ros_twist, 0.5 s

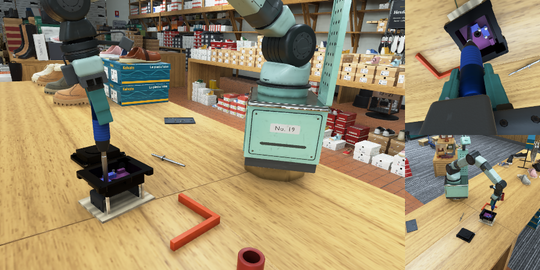R 395 338 228, -17 -14 -98, 65 -76 0, 34. Camera 81 870 389, 17 -93 -32, -98 -19 4

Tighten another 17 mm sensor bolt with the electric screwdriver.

twist: {linear: {x: 0.000, y: -0.001, z: 0.014}, angular: {x: 0.00, y: 0.00, z: 0.00}}
gripper: {position: 0.024}
